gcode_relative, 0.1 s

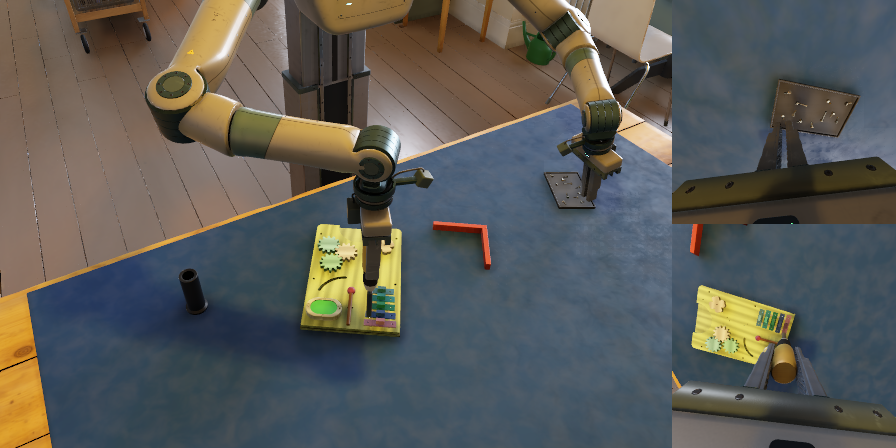R 625 -290 962, 1 1 -100, 90 -43 0, 35. L 557 423 792, 3 24 -97, -99 14 0, 8. Base. Camera 1206 -673 1736, -64 34 -69, 47 88 0

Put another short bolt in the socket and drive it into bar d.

T1 G91 G1 X0.1 Y-0.2 Z-0.5 A0.0 B0.0 C0.0 S0.3
T2 G91 G1 X0.0 Y0.0 Z0.0 A0.0 B0.0 C0.0 S9.2
